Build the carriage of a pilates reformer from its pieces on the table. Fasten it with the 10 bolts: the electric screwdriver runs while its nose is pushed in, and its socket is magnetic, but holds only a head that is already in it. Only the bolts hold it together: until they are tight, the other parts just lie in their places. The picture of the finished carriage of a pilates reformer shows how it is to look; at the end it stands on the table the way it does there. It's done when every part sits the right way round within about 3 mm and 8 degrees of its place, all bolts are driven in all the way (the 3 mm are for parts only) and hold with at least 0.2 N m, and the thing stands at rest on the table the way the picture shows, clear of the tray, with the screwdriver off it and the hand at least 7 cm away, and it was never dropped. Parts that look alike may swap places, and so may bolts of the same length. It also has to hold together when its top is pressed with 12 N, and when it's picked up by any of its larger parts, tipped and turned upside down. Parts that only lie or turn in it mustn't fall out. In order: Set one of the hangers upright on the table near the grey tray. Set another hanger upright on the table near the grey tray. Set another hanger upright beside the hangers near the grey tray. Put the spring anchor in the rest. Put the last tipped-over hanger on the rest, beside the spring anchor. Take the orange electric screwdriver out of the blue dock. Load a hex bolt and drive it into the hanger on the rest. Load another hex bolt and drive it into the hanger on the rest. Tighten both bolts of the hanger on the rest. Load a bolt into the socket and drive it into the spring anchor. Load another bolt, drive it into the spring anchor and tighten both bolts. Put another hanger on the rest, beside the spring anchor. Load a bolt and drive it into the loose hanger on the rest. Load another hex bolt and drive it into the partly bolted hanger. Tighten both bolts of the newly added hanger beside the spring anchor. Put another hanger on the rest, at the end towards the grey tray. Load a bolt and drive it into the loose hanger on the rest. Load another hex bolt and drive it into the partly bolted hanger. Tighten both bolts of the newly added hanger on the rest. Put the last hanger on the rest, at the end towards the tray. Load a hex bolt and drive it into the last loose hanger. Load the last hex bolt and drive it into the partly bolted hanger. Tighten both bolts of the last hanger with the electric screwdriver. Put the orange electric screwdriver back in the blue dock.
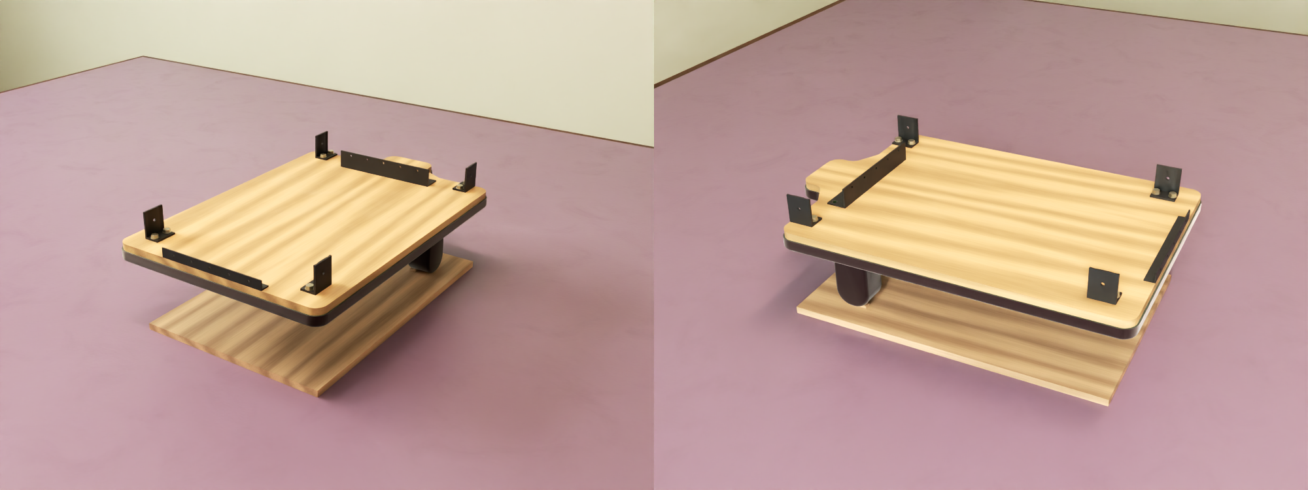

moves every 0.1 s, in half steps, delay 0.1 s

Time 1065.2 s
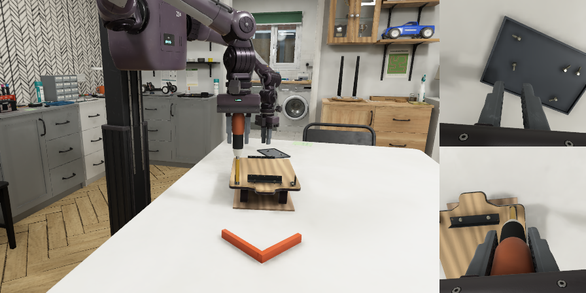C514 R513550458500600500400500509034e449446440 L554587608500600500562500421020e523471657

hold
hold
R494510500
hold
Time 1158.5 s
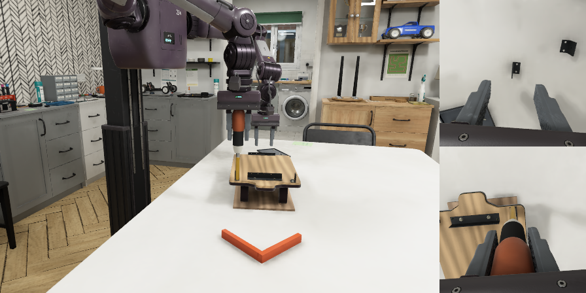C514 R513548459500600499400500509034e449445440 L546578564500600500400500501050e538467625

hold
hold
hold
hold
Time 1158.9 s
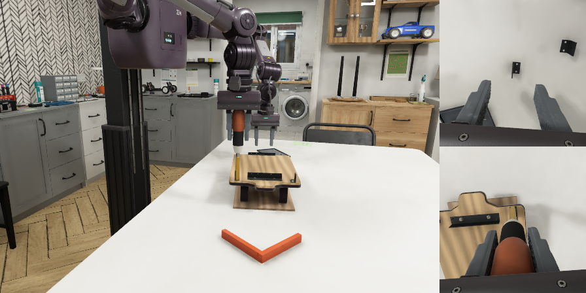C514 R513548459500600499400500509034e449445440 L546578564500600500400500501050e538467625

hold
hold
hold
hold
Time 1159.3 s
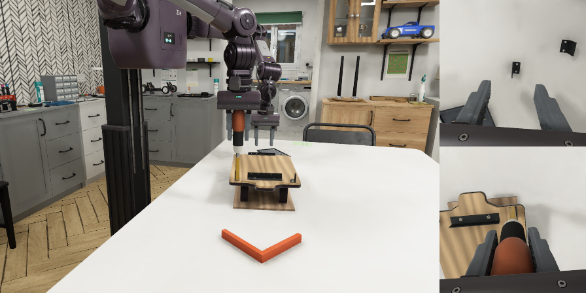C514 R513548459500600499400500509034e449445440 L546578564500600500400500501050e538467625

hold
hold
R498500500
R498512500
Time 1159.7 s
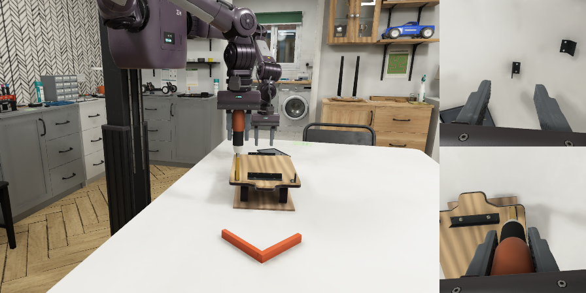C514 R513548459500600499400500509034e449445440 L546578564500600500400500501050e538467625

R498518500
R498506500
R498494500
R496492500500500500500
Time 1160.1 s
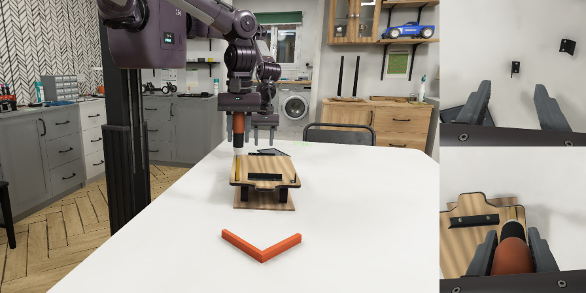C514 R513549459500600499400500509034e450445440 L545578564500600500400500501050e538467625

R496494500
R496494500
R496498500
R498512500
